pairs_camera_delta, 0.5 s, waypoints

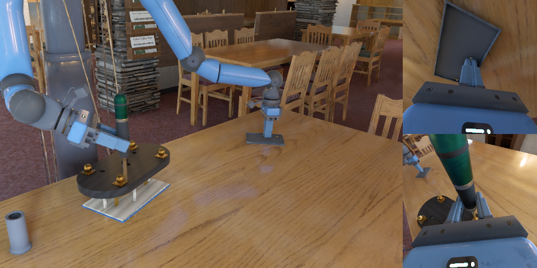R -188 20 879, 87 36 33, 19 38 -91, 30. L 269 0 1485, -3 93 37, -12 -37 92, 2. Base. Camera 573, 3 -92 -38

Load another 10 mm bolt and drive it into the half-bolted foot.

R: position x=+1 y=+7 z=+3 rotation rx=-0.3 ry=-0.3 rz=+0.6 grip=-30 | L: position x=+0 y=+2 z=+0 rotation rx=+0.0 ry=+0.4 rz=-0.1 grip=-2 | base forward=+0 left=+0 turn_left=+0.0
